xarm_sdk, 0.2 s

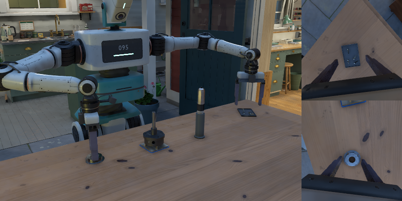R 362 -254 32, 0 0 -100, 96 -29 0, 78. L 353 630 60, 0 0 -100, 62 78 0, 112. Base. Camera 1305 -592 540, -81 51 -30, 54 84 -1
right.set_servo_cartesian([361.9, -253.6, 31.5, 179.9, 0.0, 72.9])
right.set_gripper_position(518)
left.set_servo_cartesian([353.0, 630.2, 59.8, -179.9, -0.1, 141.6])
left.set_gripper_position(742)
base.move(0.0, 0.0, 0.0)

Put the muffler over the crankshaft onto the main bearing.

right.set_servo_cartesian([361.9, -253.6, 20.5, 179.9, 0.0, 70.4])
left.set_servo_cartesian([353.1, 630.2, 59.7, -179.9, -0.1, 141.5])
base.move(-0.1, 0.0, 0.0)
